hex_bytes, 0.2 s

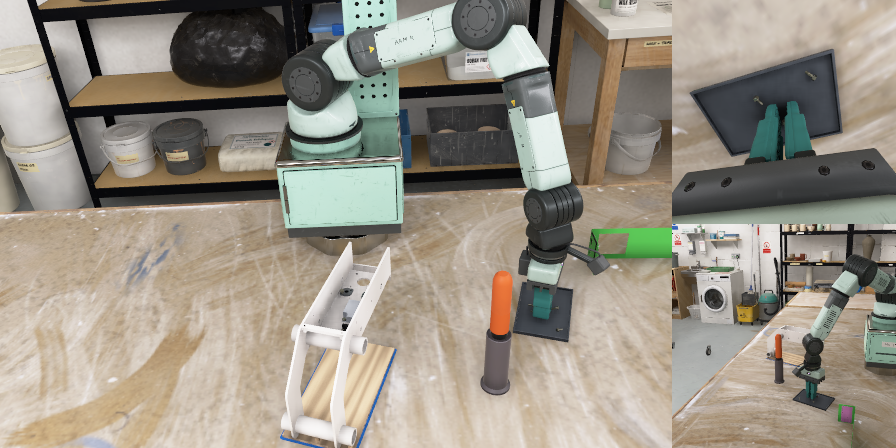R 321 801 923, 2 100 0, -43 1 -90, 10. Camera 1579, -4 54 84, 100 8 0

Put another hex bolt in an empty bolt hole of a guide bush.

7FE7FE822800800800E44
